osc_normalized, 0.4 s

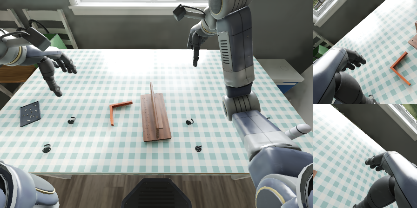R 570 -140 332, 0 0 -100, 100 1 0, 96, tips 15 -12 123, 21 106 124, 4 106 125, -13 107 122, -28 104 102. L 405 282 347, 0 0 -100, -100 1 0, 86, tips 15 4 124, 21 -96 126, 4 -98 125, -12 -98 122, -28 -98 106. Base. Head 0 53. Camera 108 2 623, 60 0 -80, 0 -100 0

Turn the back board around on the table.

[-0.190, -0.381, -0.249, -0.005, -0.002, -0.052, -1.00, 0.000, 0.000, 0.000, 0.000, 0.000, 0.000, 0.000, 0.000, 0.000, 0.000, 0.000, 0.000, 0.000, 0.000, 0.000, 0.132, -0.408, -0.225, 0.004, -0.006, -0.303, -0.28, 0.004, -0.089, 0.001, -0.001, 0.052, 0.001, 0.000, 0.041, 0.000, 0.000, 0.058, 0.000, 0.003, 0.047, 0.012, 0.000, 0.000, 0.000, 0.000, 0.000]
